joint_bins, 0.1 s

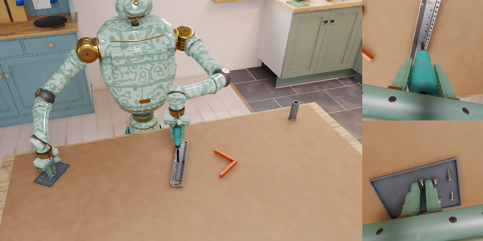R joints 9 51 -7 87 83 -103 -20, 385 -496 15, 0 0 -100, 81 -59 0, 12. L joints 76 25 -75 95 114 -120 88, 479 91 189, 0 0 -100, -35 -94 0, 37. Torso joints 345. Base. Camera 1577 -175 1108, -78 20 -60, 26 97 -1

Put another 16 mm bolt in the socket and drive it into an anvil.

128 128 128 128 128 128 128 25 128 128 128 128 128 128 128 63 128 128 128 128
